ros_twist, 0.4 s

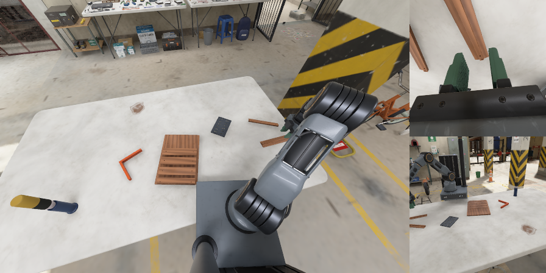R 430 -303 111, -2 13 -99, -99 -12 0, 33. Base. Camera 9 164 733, 55 -2 -83, -3 -100 0

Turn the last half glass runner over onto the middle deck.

twist: {linear: {x: -0.027, y: -0.033, z: -0.001}, angular: {x: 0.00, y: 0.00, z: -0.10}}
gripper: {position: 0.033}
cmd_vel: {linear: {x: 0.084, y: 0.007}, angular: {z: 0.425}}
